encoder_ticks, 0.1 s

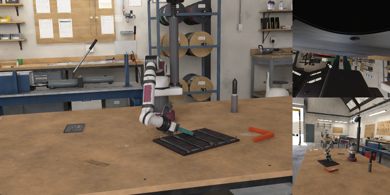R joints 19 74 73 11 106 -10, 374 52 25, -31 85 -43, -94 -35 -3, 11. Camera 1698 -378 447, -97 17 -18, 18 98 -3
2263,2885,2878,2175,3255,1935,11

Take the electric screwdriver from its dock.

2263,2880,2882,2174,3256,1935,21
